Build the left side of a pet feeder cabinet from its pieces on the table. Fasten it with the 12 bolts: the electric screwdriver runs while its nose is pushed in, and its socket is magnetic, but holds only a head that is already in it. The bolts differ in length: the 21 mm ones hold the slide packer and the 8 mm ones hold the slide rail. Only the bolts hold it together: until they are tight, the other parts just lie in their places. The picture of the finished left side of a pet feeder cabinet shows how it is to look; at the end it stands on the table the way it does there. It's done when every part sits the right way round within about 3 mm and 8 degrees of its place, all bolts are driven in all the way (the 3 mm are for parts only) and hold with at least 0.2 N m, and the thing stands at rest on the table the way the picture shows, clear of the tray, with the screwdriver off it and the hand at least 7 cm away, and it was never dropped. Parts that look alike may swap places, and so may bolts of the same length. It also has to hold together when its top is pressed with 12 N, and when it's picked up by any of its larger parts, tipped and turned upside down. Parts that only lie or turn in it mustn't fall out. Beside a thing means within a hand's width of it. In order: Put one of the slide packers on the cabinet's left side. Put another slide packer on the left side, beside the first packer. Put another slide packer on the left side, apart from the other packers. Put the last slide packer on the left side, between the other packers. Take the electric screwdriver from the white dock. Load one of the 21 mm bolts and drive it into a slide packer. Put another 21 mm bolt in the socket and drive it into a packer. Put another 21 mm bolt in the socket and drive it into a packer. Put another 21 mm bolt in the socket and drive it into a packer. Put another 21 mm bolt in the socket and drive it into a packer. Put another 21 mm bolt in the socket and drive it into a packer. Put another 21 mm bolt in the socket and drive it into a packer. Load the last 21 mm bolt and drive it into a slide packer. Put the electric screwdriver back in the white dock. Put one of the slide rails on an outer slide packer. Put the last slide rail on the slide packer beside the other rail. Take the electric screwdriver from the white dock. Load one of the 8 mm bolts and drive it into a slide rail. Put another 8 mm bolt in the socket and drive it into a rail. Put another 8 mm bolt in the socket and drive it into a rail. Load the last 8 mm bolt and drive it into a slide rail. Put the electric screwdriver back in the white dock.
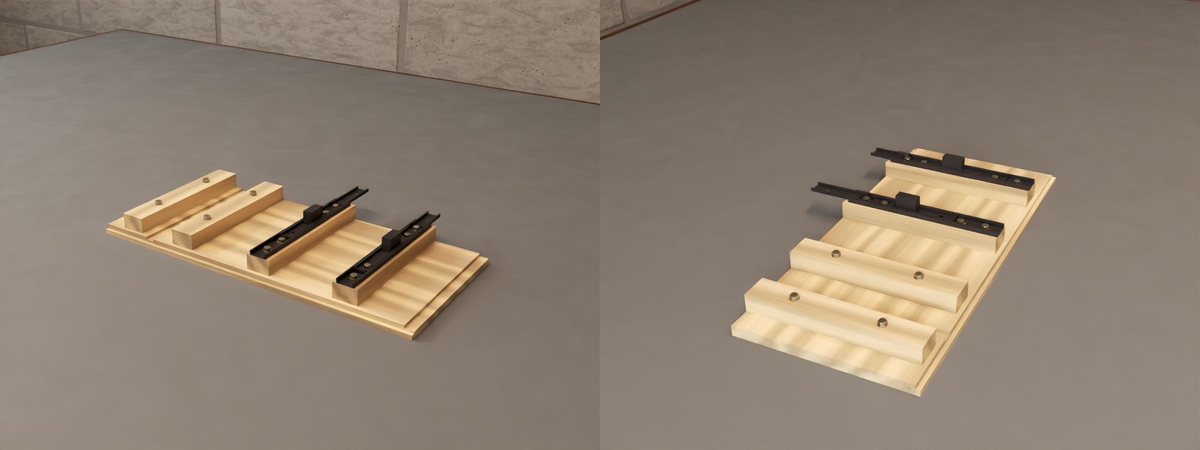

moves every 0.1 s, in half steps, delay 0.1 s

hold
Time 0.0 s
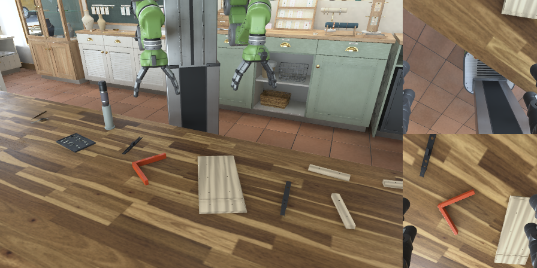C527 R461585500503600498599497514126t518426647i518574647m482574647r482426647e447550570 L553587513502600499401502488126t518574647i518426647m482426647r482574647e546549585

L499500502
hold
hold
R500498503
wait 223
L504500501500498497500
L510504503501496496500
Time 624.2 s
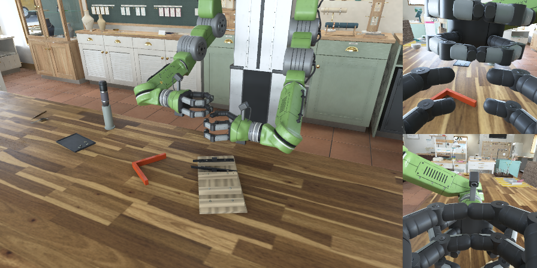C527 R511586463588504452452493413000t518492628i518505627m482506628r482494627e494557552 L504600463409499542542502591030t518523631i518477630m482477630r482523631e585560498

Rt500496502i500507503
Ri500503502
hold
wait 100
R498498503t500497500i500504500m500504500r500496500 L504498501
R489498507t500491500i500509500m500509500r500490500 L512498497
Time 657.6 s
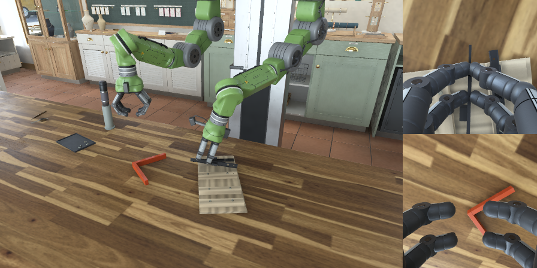C527 R440605493504600497600496499026t518479631i518521631m482521630r482478630e488563550 L503636462467594502513503599000t518505646i518494646m482492646r482507646e578558513

L523482490
L539484483
L551488474
L562494470
L567496466
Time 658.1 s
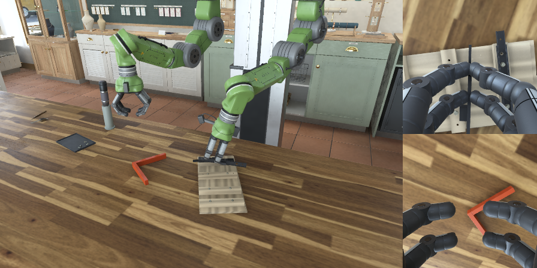C527 R440605493504600497600496499026t518479631i518521631m482521630r482478630e488563550 L513632457467594501513503599000t518505646i518494646m482492646r482507646e583558514

L571500465
L570500463500500500500
L570500463
L571500465
L571500465
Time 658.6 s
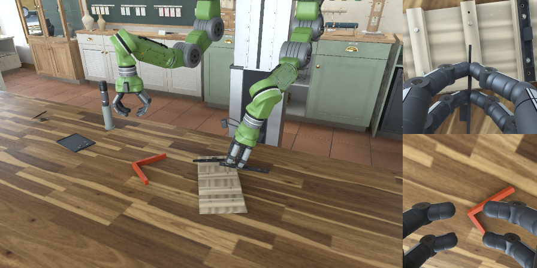C527 R440605493504600497600496499026t518479631i518521631m482521630r482478630e488563550 L529632448466594502513503599000t518505646i518494646m482492646r482507646e587558513

L569500465
L569500465
L569498465
L569498465
L571498465
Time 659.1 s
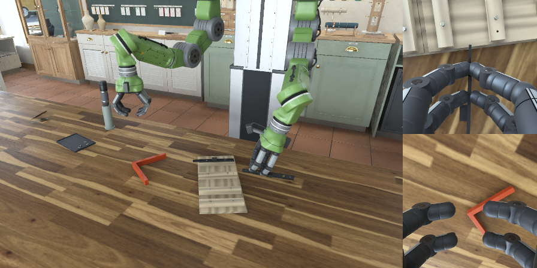C527 R440605493504600497600496499026t518479631i518521631m482521630r482478630e488563550 L549633438466594502513503599000t518505646i518494646m482493646r482507646e591557509

L570498463
L567502466
L558506469
L547512476
L532520485
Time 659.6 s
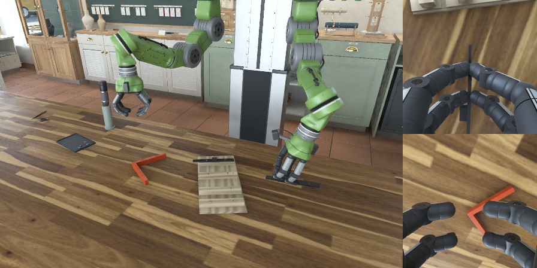C527 R440605493504600497600496499026t518479631i518521631m482521630r482478630e488563550 L563633429466594502513503599000t518505646i518494646m482493646r482507646e594557504

L519528492
L508532499
L502532501
L500530503
L500524500
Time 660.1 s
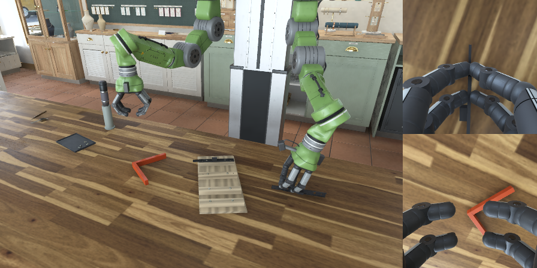C527 R440605493504600497600496499026t518479631i518521631m482521630r482478630e488563550 L567641428466594502513503599000t518505646i518494646m482493646r482507646e595559501

L500516500
L502512501
hold
L500502503
hold
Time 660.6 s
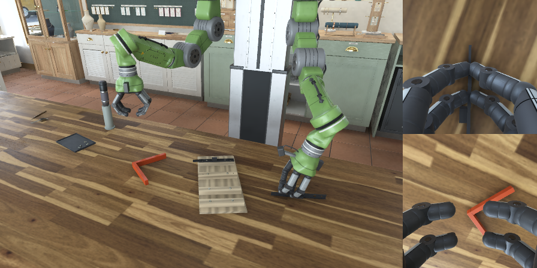C527 R440605493504600498600496499026t518479631i518521631m482521630r482478630e488563550 L567645427467594502513503599000t518505646i518494646m482493646r482507646e595560500

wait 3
L502500501
Lt500490494i500516491m500517491r500483491
Lt500499498i500506496m500507496r500493496
Lt500509500i500492500m500494500r500506500
Lt500513501i500487501m500489501r500512501
Li500487502m500488501r500513501
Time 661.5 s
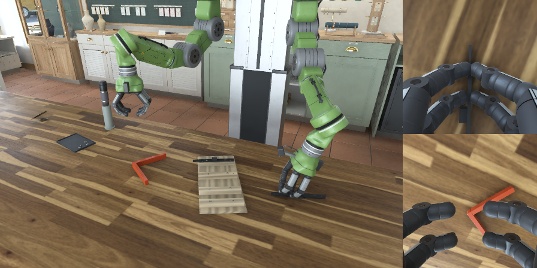C527 R440605493504600498600496499026t518479631i518521631m482521630r482478630e488563550 L567645428467594502513503599000t518508645i518494645m482491645r482508646e595561500

Li500492501m500492501r500508501
Lm500497500
hold
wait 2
L499496502r500499500
L500492500
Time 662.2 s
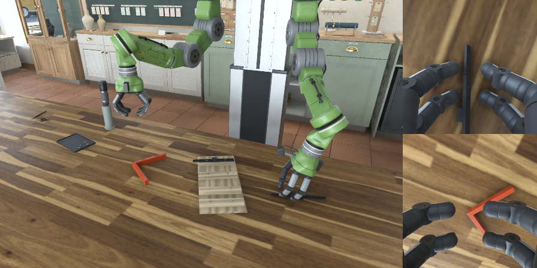C527 R440605493504600498600496499026t518479631i518521631m482521630r482478630e488563550 L567645428467594502513503599022t518519647i518481646m482481646r482520647e595561500

L502486501
L502474501
L500466503
L499460502
L499464502
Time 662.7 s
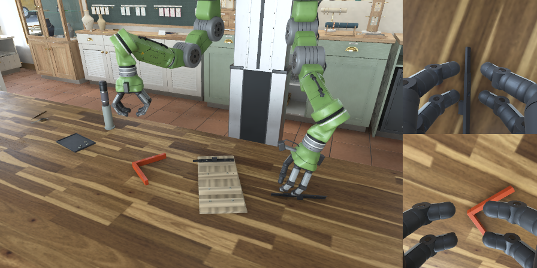C527 R440605493504600498600496499026t518479631i518521631m482521630r482478630e488563550 L567640428467594501513503599022t518519647i518481646m482481646r482519647e595559501

L500472503
L500484503
hold
hold
L502498501
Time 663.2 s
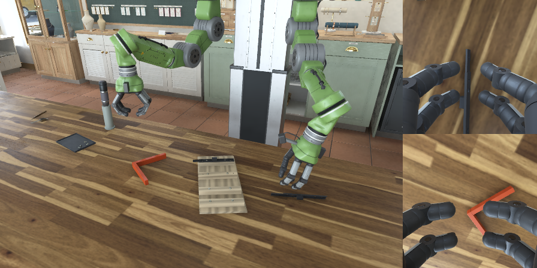C527 R440605493504600498600496499026t518479631i518521631m482521630r482478630e488563550 L566635428467594502513503599022t518519647i518481646m482481646r482519647e595557502

hold
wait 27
Lt500504501i500496501m500497501r500504501
Lt500518504i500482504m500483504r500518504
Lt500534504i500463504m500463504r500537504
Lt500546499i500457500m500457500r500547499
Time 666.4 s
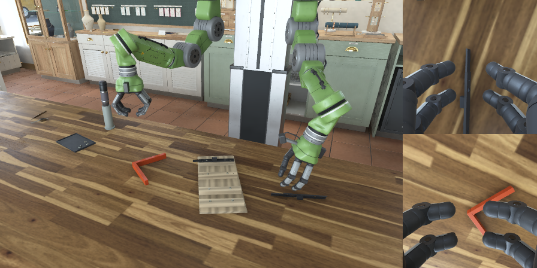C527 R440605493504600498600496499026t518479631i518521631m482521630r482478630e488563550 L567635427467594502513503599058t518537651i518464651m482464651r482536651e595557502

Lt500537496i500462496m500462496r500538496
Lt500520496
Lt500508498
hold
hold
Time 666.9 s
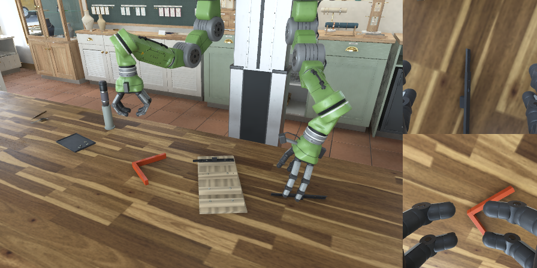C527 R440605493504600498600496499026t518479631i518521631m482521630r482478630e488563550 L567635427467594502513503599126t518574647i518427647m482427647r482573647e595557502

Lt500497500i500501500m500501500r500499500
L508502503499500494500t500494500i500505500m500504500r500495500
L519508505498500483500t500493500i500506500m500506500r500494500
L532516508497500472500t500490499i500510499m500510499r500490499
L544520509495500461500t500490499i500510499m500511499r500490499
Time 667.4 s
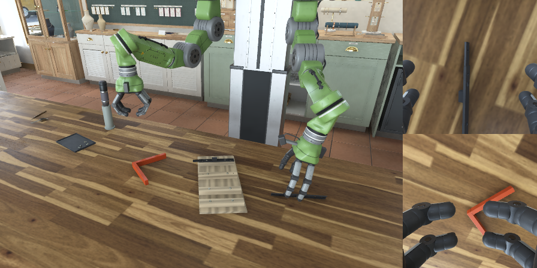C527 R440605493504600498600496499026t518479631i518521631m482521630r482478630e488563550 L569636428474596501513503599120t518568647i518432647m482432647r482568647e594557502

L542520508495500461500t500492499i500510499m500511499r500490499
L531514506495500471500t500494500i500512500m500512500r500489500
L519508505498500483500t500495500i500512500m500513500r500488500
Lt500494500i500513499m500513498r500488499
Lt500493500i500512494m500512493r500488495
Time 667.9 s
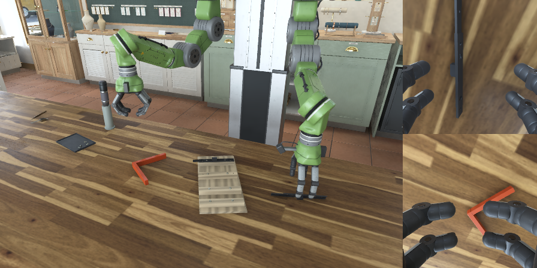C527 R440605493504600498600496499026t518479631i518521631m482521630r482478630e488563550 L579640429498600498514502599086t518554646i518452646m482453646r482548646e593559504

L500500503498500499500t500492500i500513488m500513486r500488489
Lt500491499i500513486m500512487r500487486
Lt500491495i500511490m500511491r500489489
Lt500491491i500510495m500511496r500490494
Lt500490488i500509498m500506499r500490498
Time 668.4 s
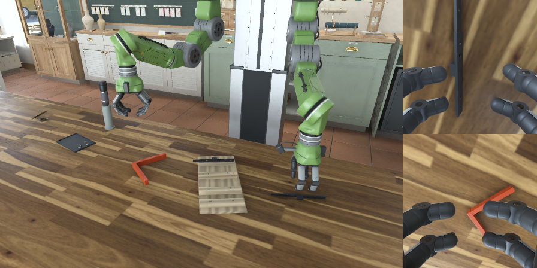C527 R440605493504600498600496499026t518479631i518521631m482521630r482478630e488563550 L579640429499600498514503599055t518541643i518471631m482471631r482530632e593559505

Lt500489489i500505500m500505500r500495500
Lt500490493i500504500m500504500r500495500
Lt500492497m500503500
Lt500493499
Lt500497499i500502499m500501499r500498499
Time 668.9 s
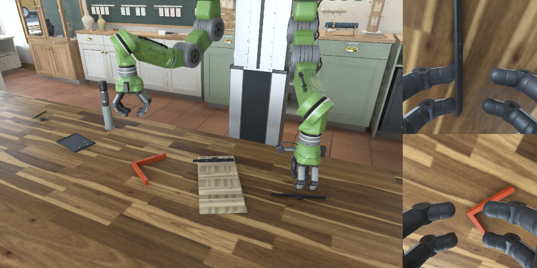C527 R440605493504600498600496499026t518479631i518521631m482521630r482478630e488563550 L579640429499600498514503599032t518526631i518478631m482479630r482521631e593559505

Lt500496499i500506498m500505498r500495498
Lt500494498i500510496m500510496r500490496
Lt500492497i500512495m500512495r500488495
Lt500500501i500495502m500496502r500504502
hold
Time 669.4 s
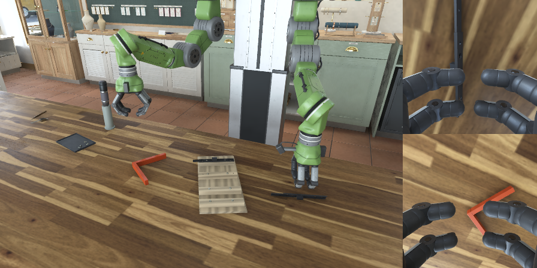C527 R440605493504600498600496499026t518479631i518521631m482521630r482478630e488563550 L579640429499600498514503599012t518517628i518489626m482489626r482511627e593559505

hold
Lr500504501
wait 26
L502500501
L501500498
L502500497
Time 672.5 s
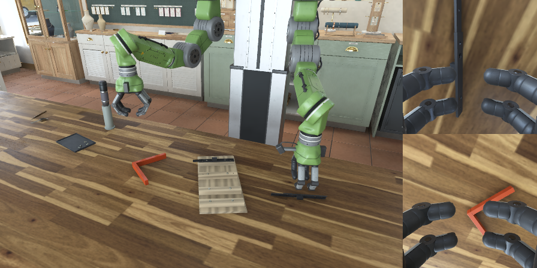C527 R440605493504600498600496499026t518479631i518521631m482521630r482478630e488563550 L579640429499600498514503599026t518520630i518479631m482479630r482521631e593559505

L502498497
hold
hold
hold
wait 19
L506502499
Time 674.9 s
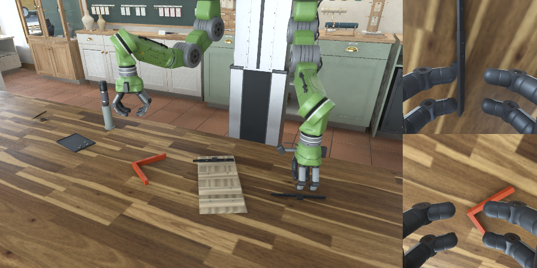C527 R440605493504600498600496499026t518479631i518521631m482521630r482478630e488563550 L579640428499600498514503599026t518520630i518479631m482479630r482521631e593559504

L515508497
L526514493
L534520489
L536524490
L527524491500502500500
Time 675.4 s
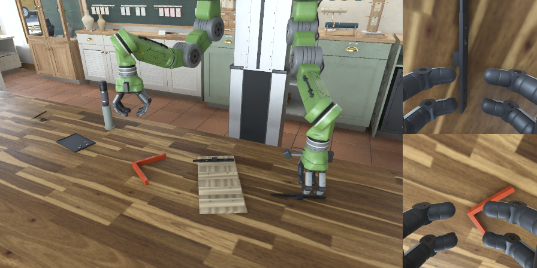C527 R440605493504600497600496499026t518479631i518521631m482521630r482478630e488563550 L584644426498600498514502599026t518520630i518479631m482479630r482521631e594560502

L518524496
L508520499500500500500
L502514504
L501504508
L500500516
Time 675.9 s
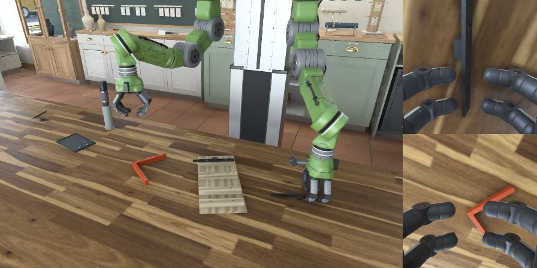C527 R440605493504600498600496499026t518479631i518521631m482521630r482478630e488563550 L588649426498600498515502599026t518520630i518479631m482479630r482521631e595561500

L502498517
L502498517
L504500518
L504500518
L504498518
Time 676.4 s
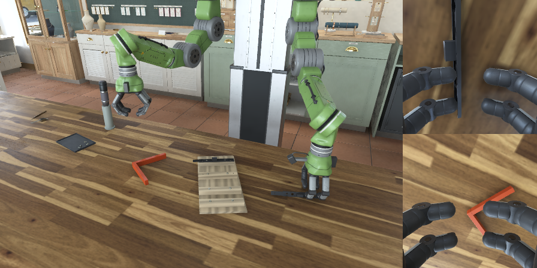C527 R440605493504600498600496499026t518479631i518521631m482521630r482478630e488563550 L588649430498600498514502599026t518520630i518479631m482479630r482521631e595562505

L503498515
L503494510
L498488506
L492480501
L481480495
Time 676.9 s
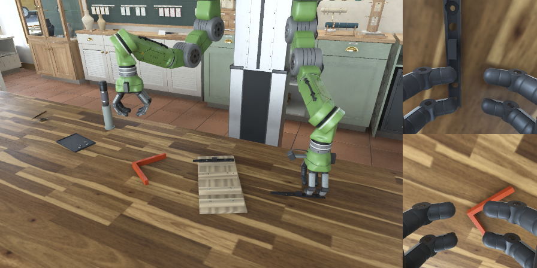C527 R440605493504600498600496499026t518479631i518521631m482521630r482478630e488563550 L588648432498600498514502599026t518520630i518479631m482479630r482521631e595562507

L467482490
L462486487
L464488487
L475492493
hold
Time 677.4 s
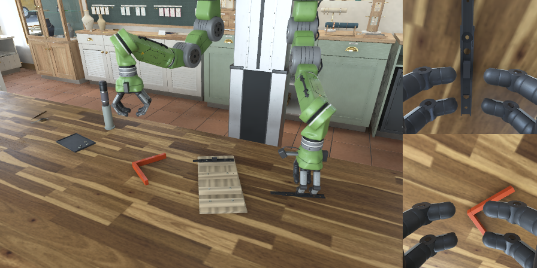C527 R440605493504600498600496499026t518479631i518521631m482521630r482478630e488563550 L580644429499600498514502599026t518520630i518479631m482479630r482521631e593560504

L497498500
hold
hold
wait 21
L502500501
L502508501
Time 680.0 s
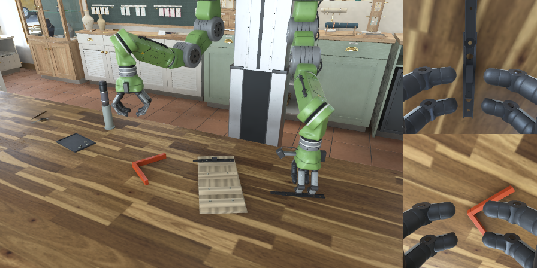C527 R440605493504600498600496499026t518479631i518521631m482521630r482478630e488563550 L579644429498600498514502599026t518520630i518479631m482479630r482521631e592560503

L502518501
L502526501
L502528501
L502524501
L502518501
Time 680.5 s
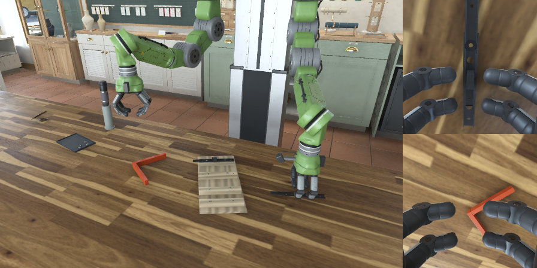C527 R440605493504600498600496499026t518479631i518521631m482521630r482478630e488563550 L579650429498600499514502599026t518520630i518479631m482479630r482521631e592561502

L502512501
L502508501
hold
hold
Lt500497500i500502500m500502500r500498500
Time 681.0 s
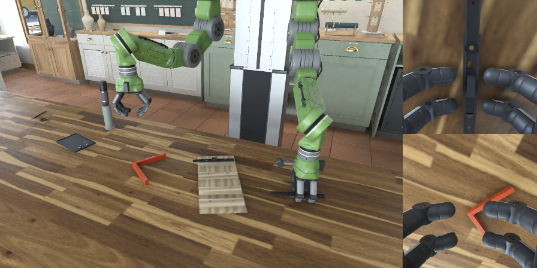C527 R440605493504600497600496499026t518479631i518521631m482521630r482478630e488563550 L579652428498600498514502599026t518520630i518479630m482480630r482521630e592562501

hold
Lt500496499i500505498m500505498r500495498
Lt500494497i500508496m500508496r500492496
Lt500494497i500509496m500509496r500491496
Lt500495498i500507497r500493497
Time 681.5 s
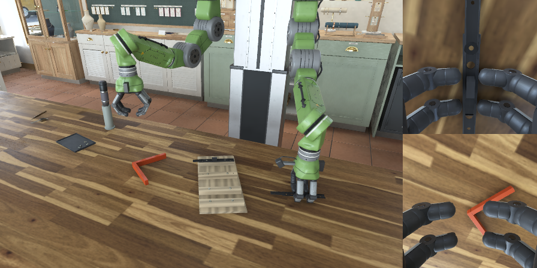C527 R440605493504600498600496499026t518479631i518521631m482521630r482478630e488563550 L579652428498600498514502599012t518514628i518486627m482487627r482514627e592562501

Li500505499m500505499r500495499
Lt500496499
hold
Lm500506498r500494498
Li500505497m500506497
hold
Lr500494497
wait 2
L502496501
L502492501
L500486500e501504506
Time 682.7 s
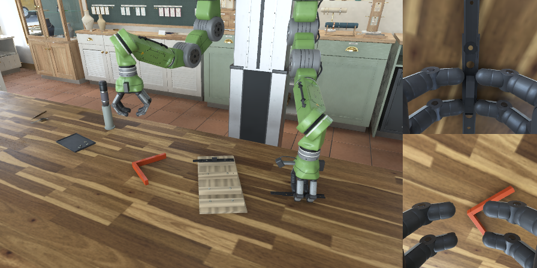C527 R440605493504600498600496499026t518479631i518521631m482521630r482478630e488563550 L579652428498600498514502599011t518513629i518486628m482487628r482513628e592562502

L499476502
L500466503
L500462500
L500472503
L500482503
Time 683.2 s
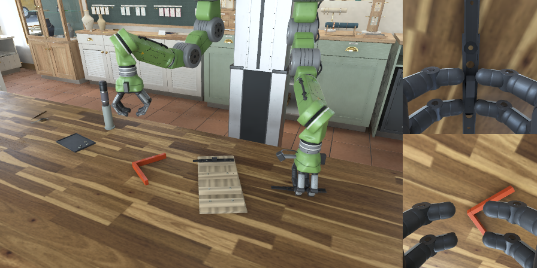C527 R440605493504600498600496499026t518479631i518521631m482521630r482478630e488563550 L579645428498600498514502599010t518513629i518487628m482487628r482513628e593561503

Li500505498
hold
L500498500
hold
hold
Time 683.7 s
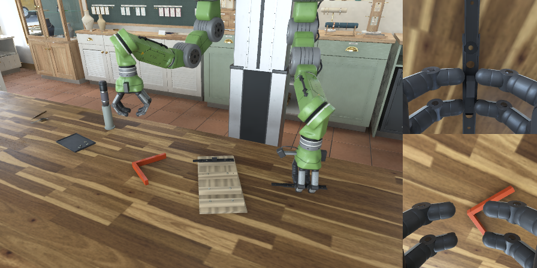C527 R440605493504600498600496499026t518479631i518521631m482521630r482478630e488563550 L579643428498600498515502599010t518513629i518487628m482487628r482513628e593560503

hold
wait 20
Lt500498499
hold
hold
hold
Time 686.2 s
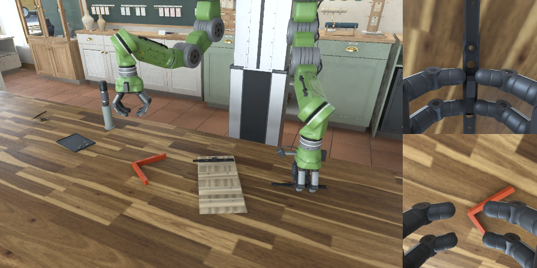C527 R440605493504600498600496499026t518479631i518521631m482521630r482478630e488563550 L579643428498600498515502599009t518512629i518488628m482488628r482512628e593560503

Lm500504498
Lr500495496
hold
hold
Lr500495497
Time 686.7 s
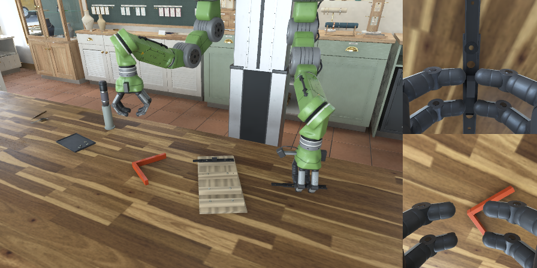C527 R440605493504600498600496499026t518479631i518521631m482521630r482478630e488563550 L579643428498600498514502599008t518512629i518488628m482488628r482512628e593560503

hold
L493498505
L481498511
L458496518500498500500
L433494524500496500500
L415492530500494500500
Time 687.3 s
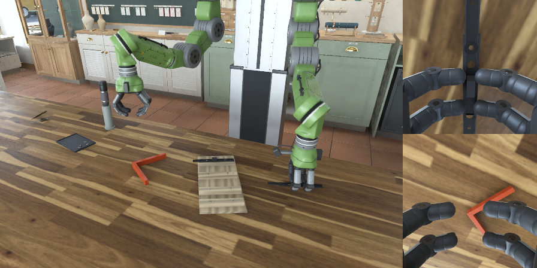C527 R440605493504600498600496499026t518479631i518521631m482521630r482478630e488563550 L573643431499600498514502599008t518512629i518488628m482488628r482512628e590560505

L407492534499494502500
L403492536500494503500
L402492537500494503500
L403492536502492501500
L405492537502492501500
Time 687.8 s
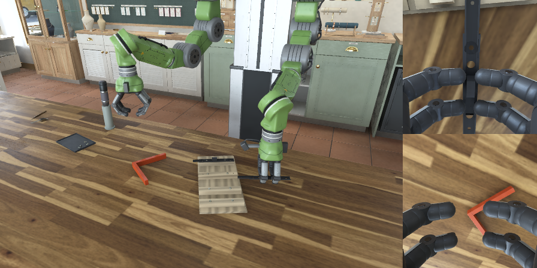C527 R440605493504600498600496499026t518479631i518521631m482521630r482478630e488563550 L549641439499600498508503600008t518512629i518488628m482488628r482512628e583558507

L403492536500494503500
L403492536500494503500
L406492535500494503500
L411494535502494501500
L426502529
